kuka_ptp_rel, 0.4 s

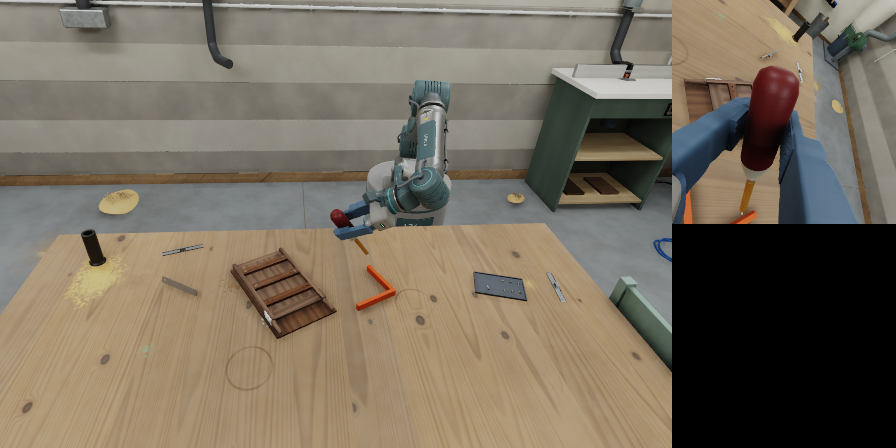R joints 14 44 65 -57 86 -97, 614 -360 1026, -31 -78 -54, -92 10 38, 32. Torso joints 55. Base. Camera 1542 -480 1654, -82 10 -56, 10 99 3

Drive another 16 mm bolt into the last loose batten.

PTP_REL {A1 3.28, A2 4.63, A3 -2.34, A4 -9.57, A5 5.05, A6 15.41}
GRIP(22.5)
